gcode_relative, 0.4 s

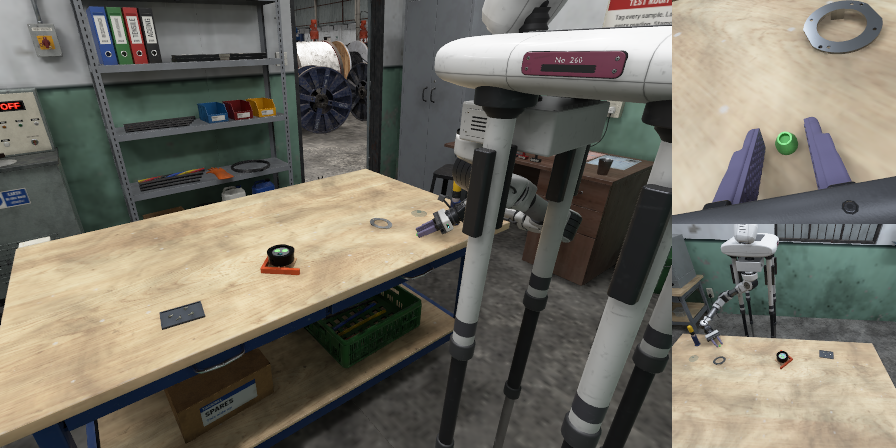R 630 -229 15, 55 67 -50, 77 -63 0, 35. Base. Camera -299 784 678, 75 -50 -42, -56 -83 -2

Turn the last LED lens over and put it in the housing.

G91 G1 X0.0 Y0.0 Z0.0 A0.0 B0.0 C0.0 S29.0
